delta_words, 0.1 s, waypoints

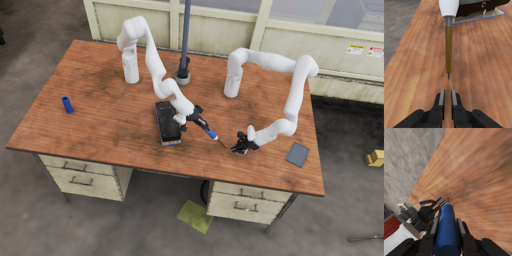R 131 1192 940, 63 77 -9, -49 49 72, 30. L 310 1336 915, -65 76 9, 14 0 99, 10. Camera 2151, 4 79 62, 100 -5 0

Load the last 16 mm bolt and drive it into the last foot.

R left 60 up 60 away 20 tipaway 2 tipleft 16 close 30 L right 6 up 7 tipaway 0
